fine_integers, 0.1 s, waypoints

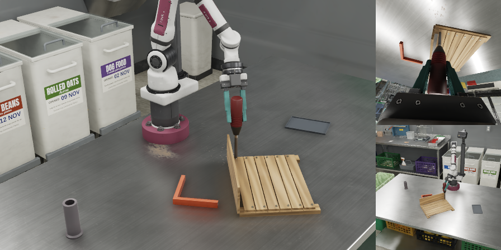R 328 -8 168, 37 -32 -87, 65 76 0, 36. Camera 1293 -1259 952, -61 65 -45, 74 67 -3
32842,-824,16768,9289,24898,-2391,3618

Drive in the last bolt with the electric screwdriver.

32805,-845,16299,9284,24941,-2496,0
